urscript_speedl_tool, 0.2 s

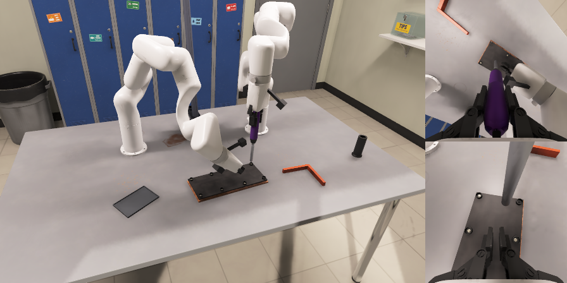R 121 743 972, 57 72 39, 56 0 -83, 10. L 174 521 993, 0 100 -1, -56 -1 -83, 30. Camera 816, 1 54 84, 100 -2 0

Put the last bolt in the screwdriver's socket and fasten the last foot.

speedl(in_tool([-0.037, -0.002, 0.068, -0.01, -0.30, 0.02]), a=5) # right
rq_move(226) # right
speedl(in_tool([0.117, -0.042, 0.072, 0.00, 0.00, 0.00]), a=5) # left
rq_move(255) # left
